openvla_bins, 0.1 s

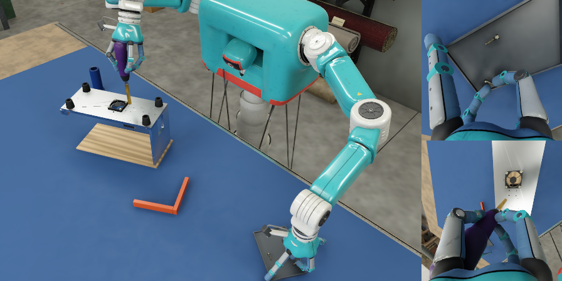R -243 -205 1120, -15 93 33, 90 -1 43, 23, tips 0 -23 121, 16 0 118, 0 14 118, -20 0 120. L 219 311 1011, -1 74 67, -54 -57 62, 8, tips 0 11 111, 93 0 111, 0 -10 111, -96 0 109. Base. Camera 910, 1 -75 -66

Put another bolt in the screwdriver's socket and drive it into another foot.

144 128 124 128 121 122 17 128 128 128 128 128 128 128 128 128 128 128 128 128 129 129 128 128 128 16 128 128 128 128 128 128 128 128 128 128 128 128 128 128 128
